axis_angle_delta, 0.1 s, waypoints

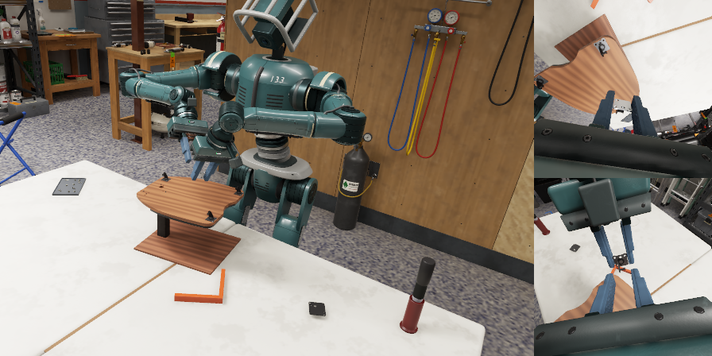R 478 20 349, 47 64 -61, 87 -44 21, 26. L 507 68 321, -1 -43 -90, 87 -45 21, 27. Base. Camera 1336 731 808, -80 -44 -41, -52 85 10

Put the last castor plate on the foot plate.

right position: 0.8 1.4 -1.4; rotation: -0.86 0.33 0.40 0.4
left position: 0.0 0.0 -0.1; rotation: 0.47 -0.50 -0.73 0.3; gripper: 1.6
base: 0.0 0.0 0.0
